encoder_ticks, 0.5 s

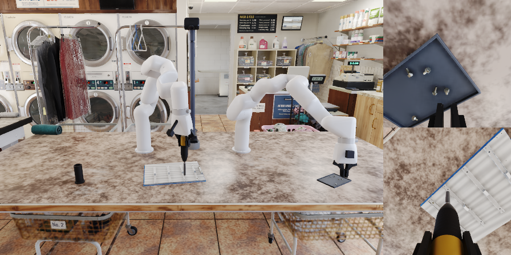R joints 79 23 -57 101 26 71 49, 506 -45 214, -9 8 -99, -58 -82 -2, 36. L joints -32 40 -18 94 31 44 107, 513 766 52, 21 -2 -98, 11 99 0, 8. Camera 1715 -6 627, -96 0 -27, 0 100 0
2944,2304,1399,3197,2348,2860,2604,36,1688,2500,1847,3123,2395,2544,3269,8

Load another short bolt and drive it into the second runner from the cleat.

2940,2308,1404,3204,2353,2850,2598,1,1688,2500,1847,3123,2395,2544,3269,9
